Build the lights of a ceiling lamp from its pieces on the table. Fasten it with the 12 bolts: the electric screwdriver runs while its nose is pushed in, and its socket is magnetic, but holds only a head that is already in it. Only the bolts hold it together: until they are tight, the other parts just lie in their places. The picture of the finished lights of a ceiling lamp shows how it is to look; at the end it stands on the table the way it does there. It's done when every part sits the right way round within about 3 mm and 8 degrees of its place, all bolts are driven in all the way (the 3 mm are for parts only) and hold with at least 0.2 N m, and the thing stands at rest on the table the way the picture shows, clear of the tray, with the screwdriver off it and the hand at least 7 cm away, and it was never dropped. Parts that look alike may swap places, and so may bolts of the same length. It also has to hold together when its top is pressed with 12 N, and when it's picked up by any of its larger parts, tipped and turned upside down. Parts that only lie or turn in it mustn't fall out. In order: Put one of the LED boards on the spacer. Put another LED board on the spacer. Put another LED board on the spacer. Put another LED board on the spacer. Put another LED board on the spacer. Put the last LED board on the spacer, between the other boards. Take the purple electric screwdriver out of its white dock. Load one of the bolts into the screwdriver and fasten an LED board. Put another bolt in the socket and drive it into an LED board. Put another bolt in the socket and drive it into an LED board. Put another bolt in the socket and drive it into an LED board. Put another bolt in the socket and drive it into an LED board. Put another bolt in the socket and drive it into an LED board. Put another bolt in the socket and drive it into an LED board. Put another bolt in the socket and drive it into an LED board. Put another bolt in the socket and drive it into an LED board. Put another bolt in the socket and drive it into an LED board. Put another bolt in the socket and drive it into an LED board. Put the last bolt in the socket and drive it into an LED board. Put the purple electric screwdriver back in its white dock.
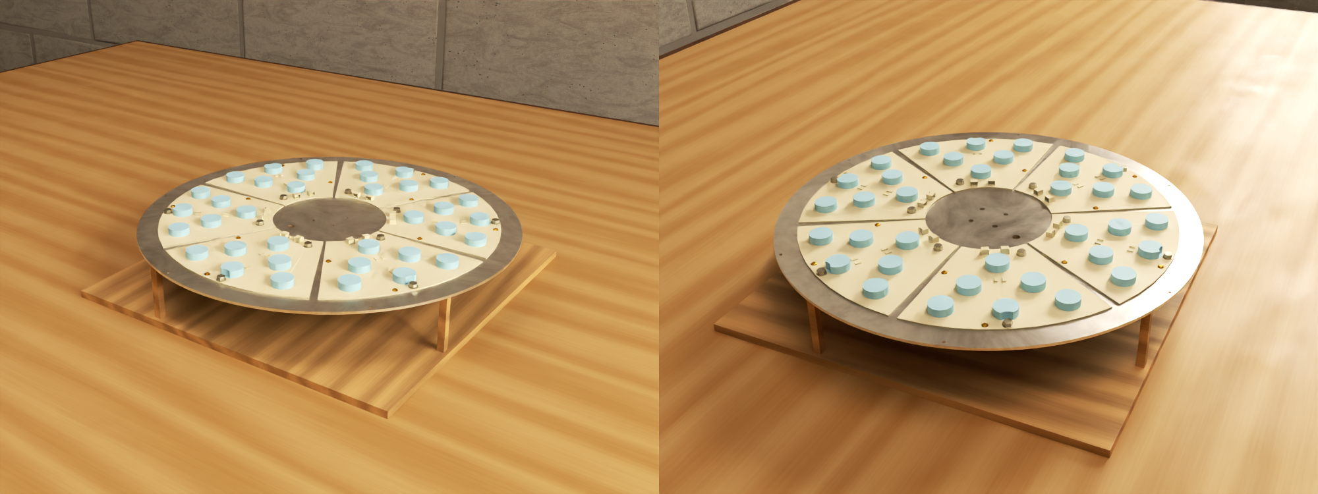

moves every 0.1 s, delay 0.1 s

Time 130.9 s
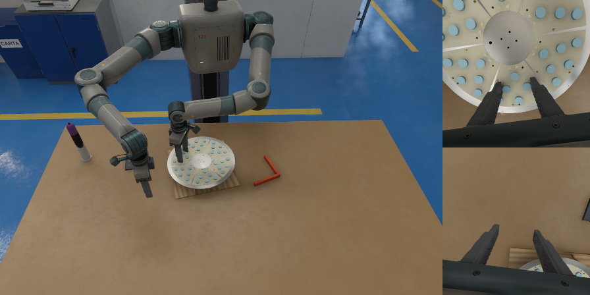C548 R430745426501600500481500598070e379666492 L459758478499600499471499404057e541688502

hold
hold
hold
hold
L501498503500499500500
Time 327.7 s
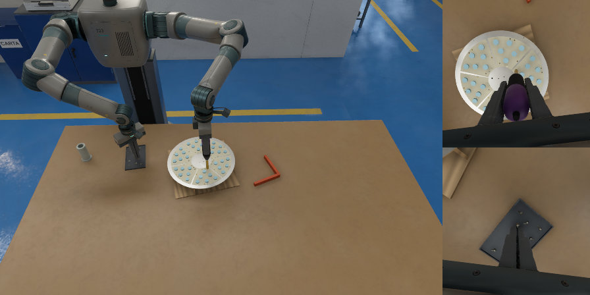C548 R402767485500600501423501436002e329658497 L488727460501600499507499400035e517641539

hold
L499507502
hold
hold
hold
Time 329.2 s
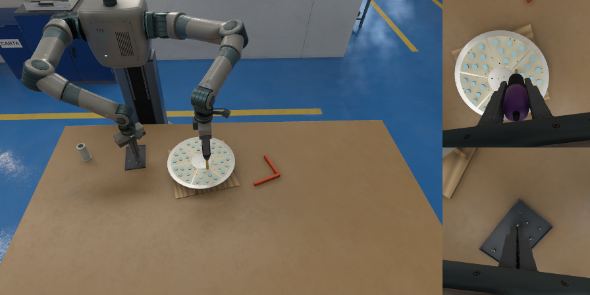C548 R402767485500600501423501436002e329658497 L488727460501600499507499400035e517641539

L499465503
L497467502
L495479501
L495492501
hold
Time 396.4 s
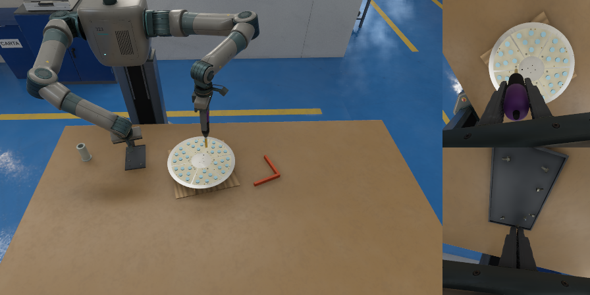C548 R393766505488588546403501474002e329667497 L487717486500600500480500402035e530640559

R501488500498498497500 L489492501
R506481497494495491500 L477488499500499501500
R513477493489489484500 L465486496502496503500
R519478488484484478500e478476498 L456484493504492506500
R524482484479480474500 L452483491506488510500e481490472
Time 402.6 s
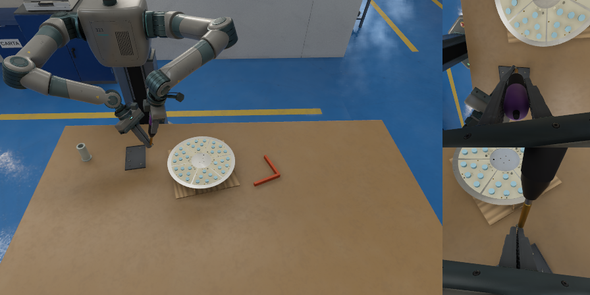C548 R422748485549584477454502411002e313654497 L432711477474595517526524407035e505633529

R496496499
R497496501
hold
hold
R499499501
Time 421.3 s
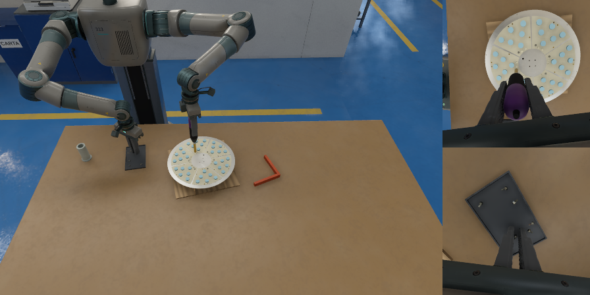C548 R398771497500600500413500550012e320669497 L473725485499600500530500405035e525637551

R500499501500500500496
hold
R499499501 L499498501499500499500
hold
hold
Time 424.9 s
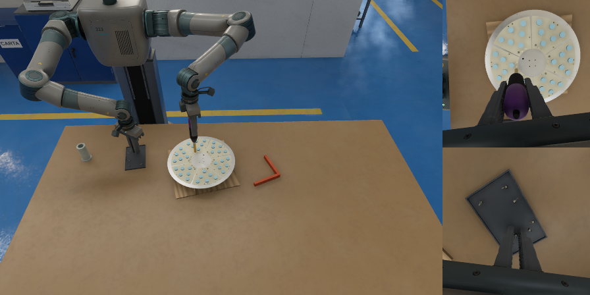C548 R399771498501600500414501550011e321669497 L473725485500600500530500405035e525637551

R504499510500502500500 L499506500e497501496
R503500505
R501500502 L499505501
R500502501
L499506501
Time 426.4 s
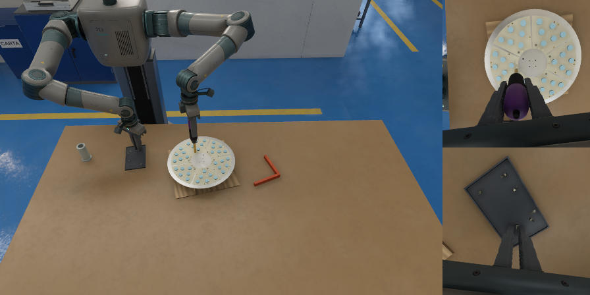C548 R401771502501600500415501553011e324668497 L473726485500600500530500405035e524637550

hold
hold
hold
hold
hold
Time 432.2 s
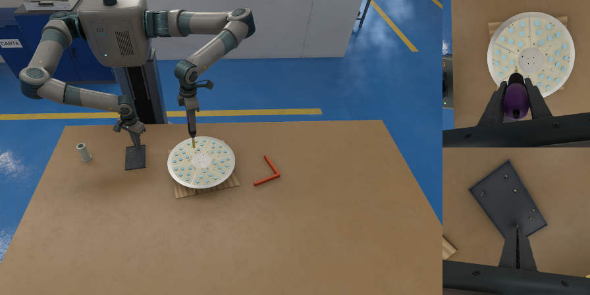C548 R401768502501600500415501553002e323666497 L472717485500600499530499405035e524634551

hold
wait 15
R500495501499499500500 L496495501
R500489500498496499500 L493492500e495494494
R504483498495489496500 L485489499501501501500
R509479496491481493500 L477488497502502501500
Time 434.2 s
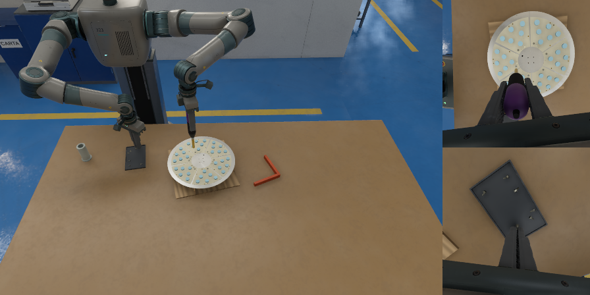C548 R401766501501600499414501551002e323665496 L472716485500600499530499405035e524634551

R513480493487474491500 L470487492504505504500
R515481490484470491500 L467486485507509508500
R515484489482468492500 L467485479511514513500
R515486489480467493500 L467486475513517516500e470507461
R515488489478467495500 L467488474513518518500
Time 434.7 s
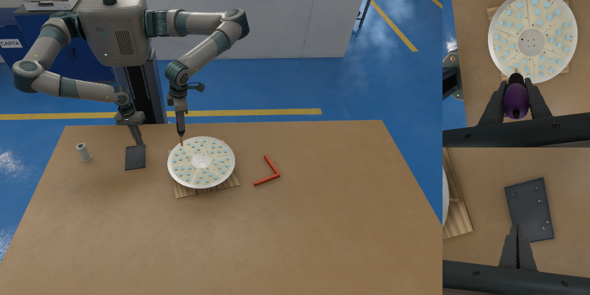C548 R407758498516597483403518514002e320658496 L460711480492599509519510402035e516632541

R515489490477468496500 L467490475512519520500
R516489490476469497500 L468494478511518520500
R518488488475470498500 L468497481509516519500
R520486486474472499500 L470502487507512516500e468523469
R523484484474474501500 L473507494505509512500
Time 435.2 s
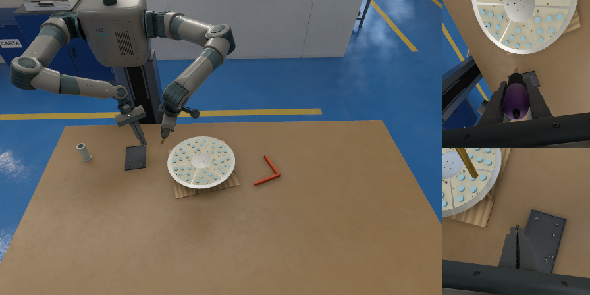C548 R414753492534586462410518460002e320655496 L446708469470589534486531406035e501640524

R521485486479480501500 L480510501503506508500
R517487489486488501500 L486510505502504505500
R510492494493494500500 L491509506
L492507506
R500498499 L494505505
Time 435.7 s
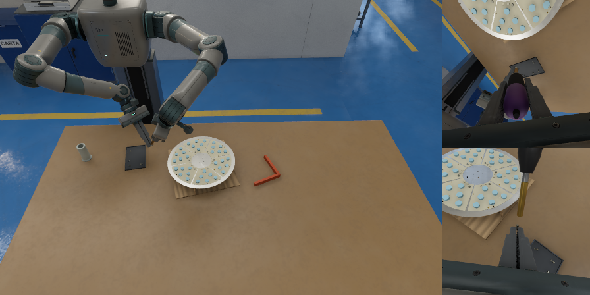C548 R422748486544575451425501434002e325652497 L438713468463583542473533410035e496647519

hold
hold
hold
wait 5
L499497501500500501500
hold
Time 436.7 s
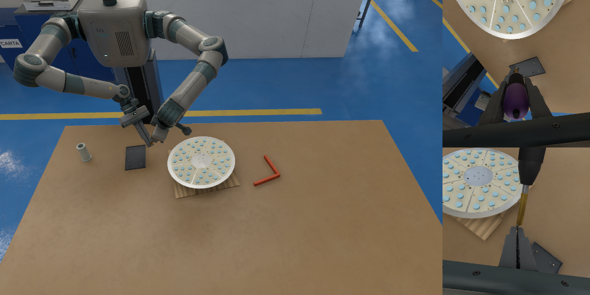C548 R423748485545574451425501433002e324652497 L436715469463583542473533410035e496647519

hold
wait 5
R499498501
R497495501499500500500
R495493501
R496494501
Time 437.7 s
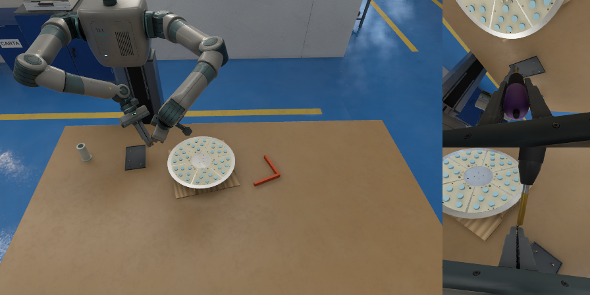C548 R422748485545574450425501433002e324652497 L436715469462582542473533410035e496648519

R497495501499500500500
hold
hold
hold
hold
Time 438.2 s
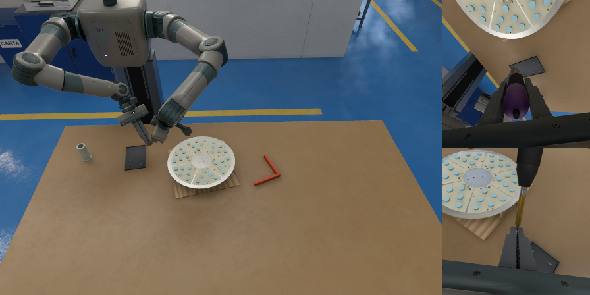C548 R422746485545574450425500433002e324651497 L436715469462582542473533410035e496648519

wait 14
R500498501
hold
hold
R499498501
hold
R499497500
hold
hold
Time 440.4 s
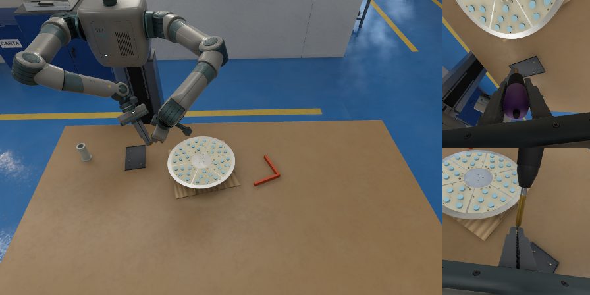C548 R422746485545574450425500433002e324650497 L436715469462582542473533410035e496648519

hold
hold
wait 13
R499500501
R498502502
R498503502
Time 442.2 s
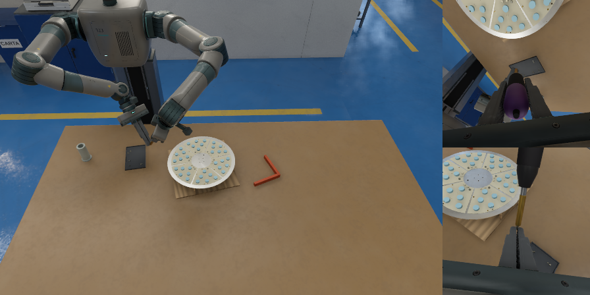C548 R422746485545574450425500433002e324650497 L436715469462582542473533410035e496648519

R498502502
R499499501
R500498500
hold
R499498501
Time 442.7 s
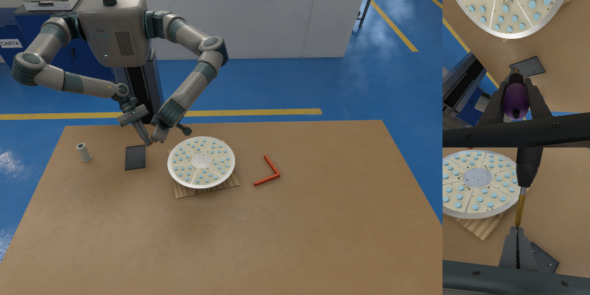C548 R422746485545574449425500433002e324651497 L436715469462582542473533410035e496648519

R499497501
hold
R500497500
hold
R500497500
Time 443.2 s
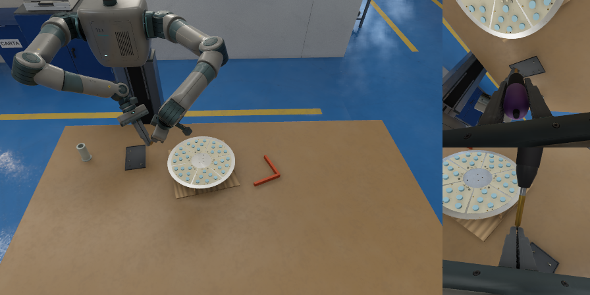C548 R422746485545574450425500433002e324650497 L436715469462582542473533410035e496648519

hold
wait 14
R499498501
R498500503
R497501504
hold
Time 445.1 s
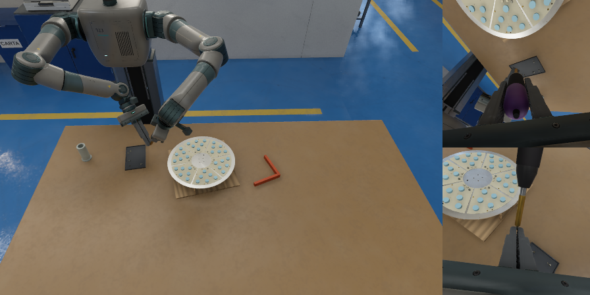C548 R422746485545574450425500433002e324650497 L436715469462582542473533410035e496648519

hold
R499499501
R500498501
hold
R500498501
R499498500
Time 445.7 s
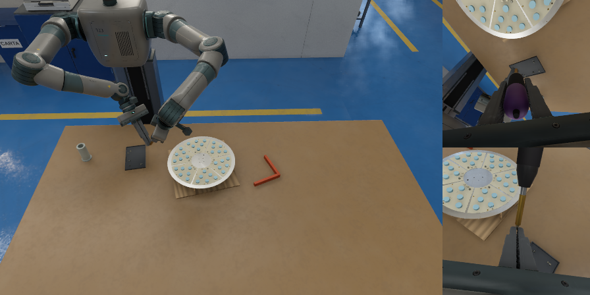C548 R422746485545574449425500433002e324651497 L436715469462582542473533410035e496648519

R500497500
R500496500
hold
hold
hold
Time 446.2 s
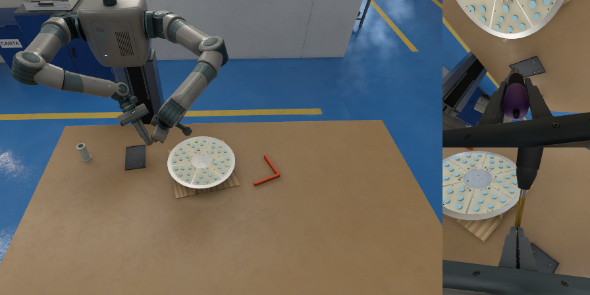C548 R422745485545574450425500433002e324650497 L436715469462582542473533410035e496648519

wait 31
R500499501500500500515
R500499501500500500510
hold
hold
R497499502500501499500
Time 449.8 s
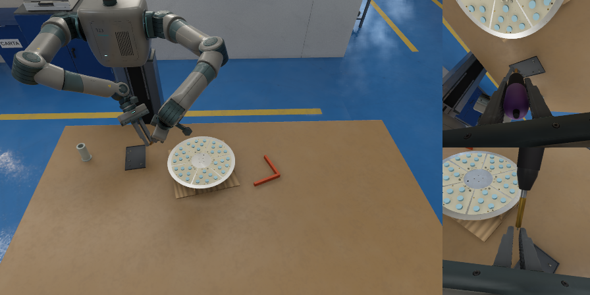C548 R422745485545574450425500433012e324650497 L436715469462582542473533410035e496648519

R493499505501502499500 L500495500
R487499509504505498500 L502493499
R482502509512513496500 L505491498500500499500
R477507506519521494503 L507491499498500498500
R476511502524528493500 L509493502496500496500e504490504
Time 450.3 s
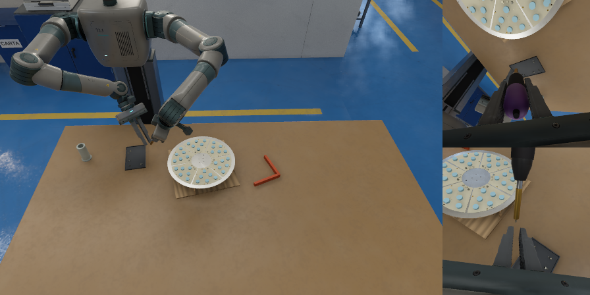C548 R419745487543576451421505439012e321651497 L437714469462582542473533410035e496647519

R477513499526531493495 L510494506493500494500
R479511498525533494500 L511495511490500491500
R480511497524534495500 L511495514487500488500
R481510497523535496500e490513500 L509497518485500486500
R482511497522536497500 L508499520484500485500
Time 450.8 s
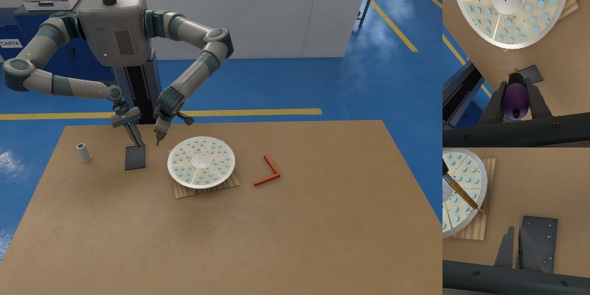C548 R409751487532588464405529487010e312657496 L442712471472591531476525406035e502640525

R483511497521537498500 L506502522484500485500
R483511497520537500500 L506505523484500485500
R483511496518538501500 L507509521486500487500e509488515
R483512497517538503500e504514500 L507512517489500490500
R483514497516539504500 L507513511494500494500e504499505
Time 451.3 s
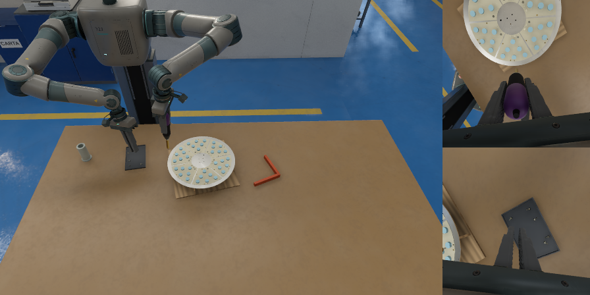C548 R402756485518596480417526549010e309664497 L446714480494600506480505402035e510632534

R484515496515539505500 L505512506497500497500
R484518496513538506500 L503509503
R484521497512535507500 L501508502
R488519498508525505500 L499506502
R493516500504513503500 L499504501
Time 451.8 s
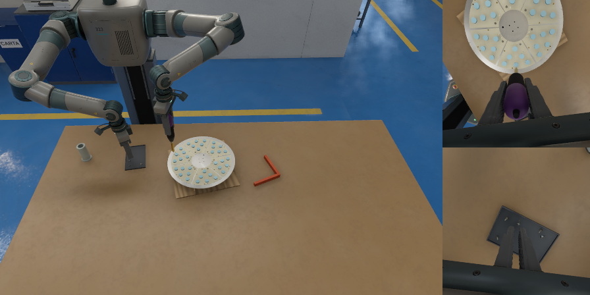C548 R395764483504600496459505591010e312670497 L448720482499600500480500402035e512633536

R497510501 L499502502
hold
R499500501499500500500
hold
hold
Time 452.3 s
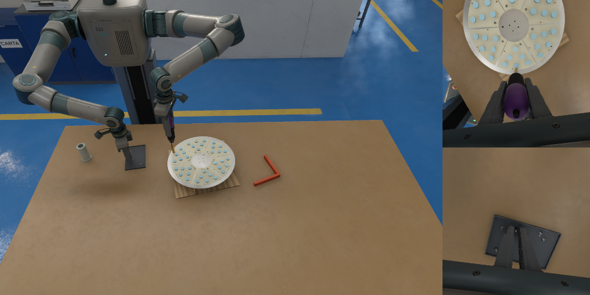C548 R393768483501600500470501595010e314674497 L449722483499600500480500402035e512634536

R499498501500500500500
hold
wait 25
R499500501
R499502500500498500500 L499499501
R499505500500495500500
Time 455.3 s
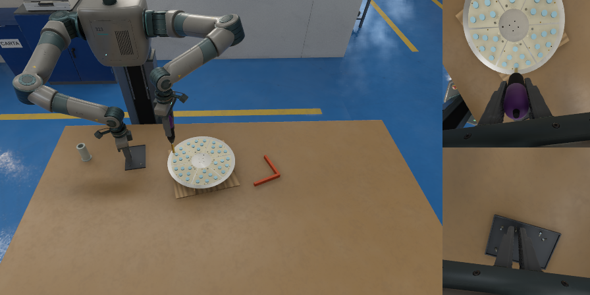C548 R393768483501600500470501595010e314673497 L449722482499600500480500402035e512634536

R500505500 L500500501
R499504500 L500500500
R499502500 L499500500
R498502500 L499500501
L498500501
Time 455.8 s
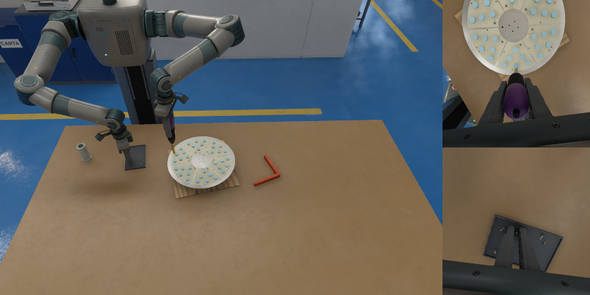C548 R393771482500600500465500594010e314675497 L449723482499600500480500402035e512634536

R498501501 L498500501
R499501502 L498500501
hold
R499501502
hold
hold
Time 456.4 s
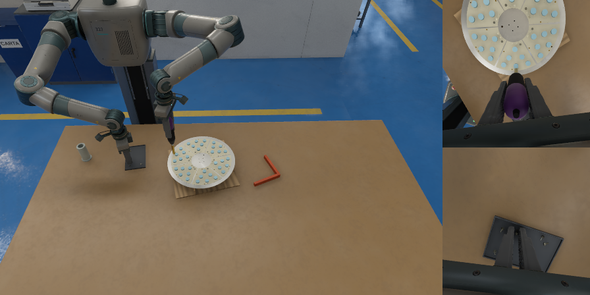C548 R393771482500600499466501594010e314675497 L449724482499600500480500402035e512635535

hold
hold
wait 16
R499501502500500500497
hold
R500501501500500500497
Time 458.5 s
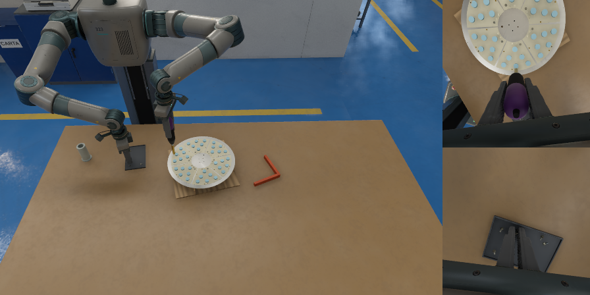C548 R393771483500600500466500594007e314675497 L449724482499600500480500402035e512635535

hold
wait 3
L499500502
L499504502
L499505501
L499506501
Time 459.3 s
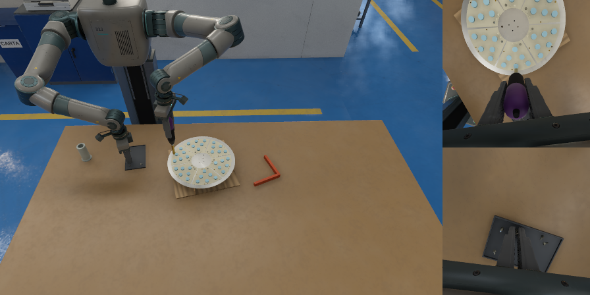C548 R393771483500600500466500594006e314675497 L449724482499600500480499402035e512635535

L499506500
hold
R502499502 L499505501
R505497503 L499506502
R510497504
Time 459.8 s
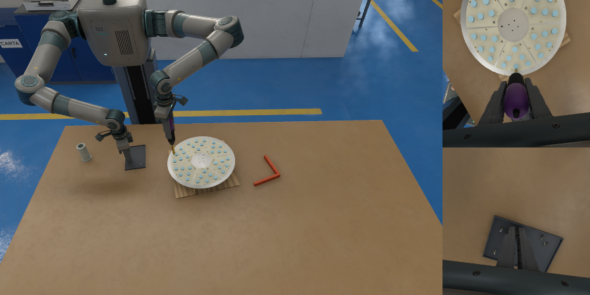C548 R393771483500600500466500594006e315675497 L448725482500600500480500402035e512635535

R514497505
R513499505 L499507501
R508501504
R503501501 L499507501
R500501500500500499505
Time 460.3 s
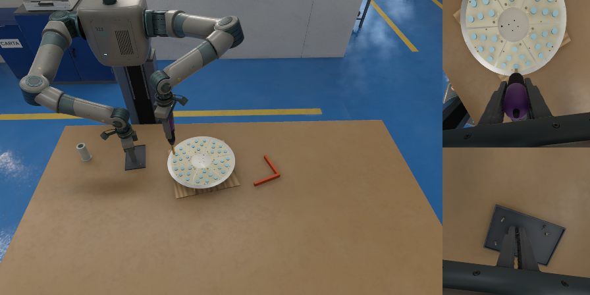C548 R398771484500600500466500594006e319676497 L448726482500600500480500402035e511636535

L500507501
hold
hold
hold
L499507501
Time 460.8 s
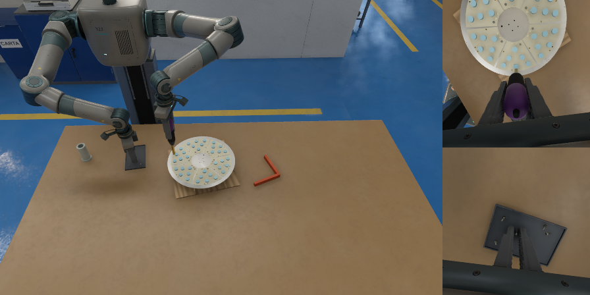C548 R399771484501600500466501594011e319676498 L448726482499600500480500402035e512636535

hold
hold
hold
hold
hold
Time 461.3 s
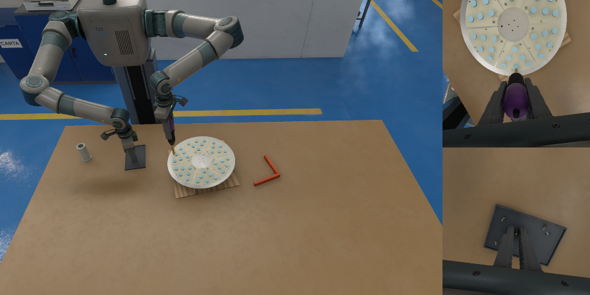C548 R399771484501600500466501594011e319676498 L448726482500600500480500402035e511636534

hold
hold
hold
L499505501
L499489502e499494502
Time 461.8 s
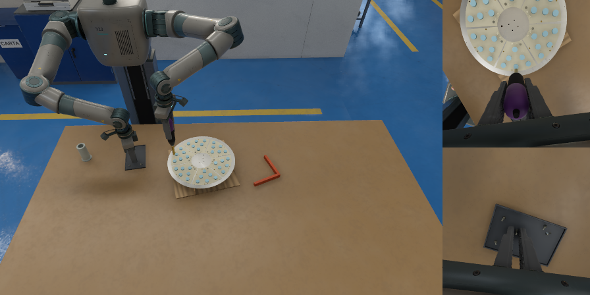C548 R399771484501600500466500594011e319676497 L448726482500600500480500402035e511636534

Re503497499 L499468503
R499499501 L498463503
L497471503
L497487502
hold
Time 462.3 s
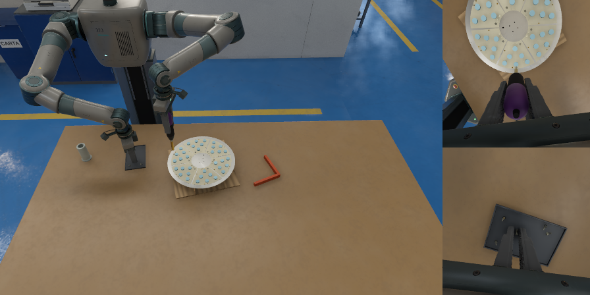C548 R399771484501600500466500594011e319675497 L448717483499600500480499402035e512631537

hold
hold
hold
hold
hold
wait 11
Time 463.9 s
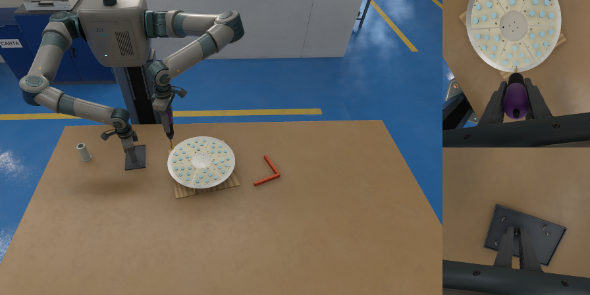C548 R399771484501600500466500594011e319675497 L448716482499600500480500402035e512631537

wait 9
R499494501500503500500
R498490501500507500500
R498489501499518500500
R498493502500530500500
R498497502500538500500
R498499501500541500500
